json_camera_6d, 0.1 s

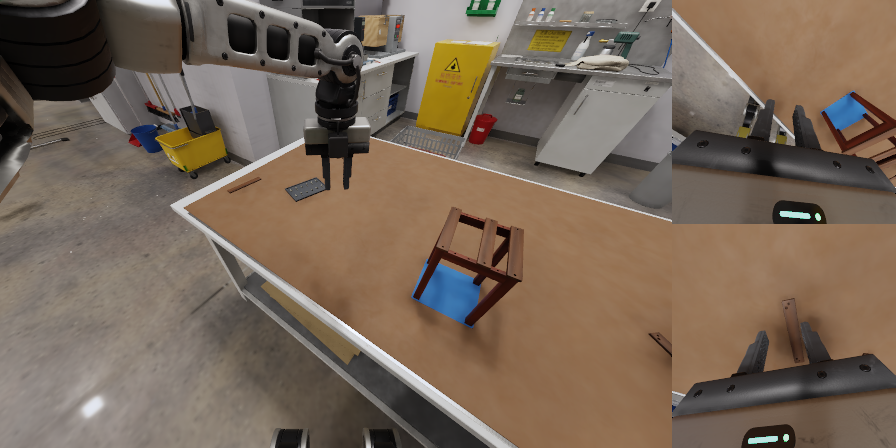R 704 214 430, -2 69 72, 99 -7 9, 46. L 2 -85 462, 1 72 69, 100 -5 4, 27. Base. Head 0 44. Camera 529, 0 -72 -70
{"right": {"position": [0.704, 0.214, 0.430], "rotation": [-0.111, -0.716, 0.689, 0.994, -0.068, 0.090], "gripper": 0.046}, "left": {"position": [0.002, -0.085, 0.462], "rotation": [-0.064, -0.690, 0.721, 0.998, -0.049, 0.042], "gripper": 0.027}, "base": [0.000, 0.000, 0.000], "head": [-0.001, 0.770]}

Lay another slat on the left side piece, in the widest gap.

{"right": {"position": [0.716, 0.226, 0.420], "rotation": [-0.086, -0.692, 0.717, 0.996, -0.060, 0.061], "gripper": 0.046}, "left": {"position": [0.002, -0.086, 0.462], "rotation": [-0.064, -0.690, 0.721, 0.998, -0.049, 0.042], "gripper": 0.027}, "base": [0.000, 0.000, 0.000], "head": [-0.001, 0.769]}
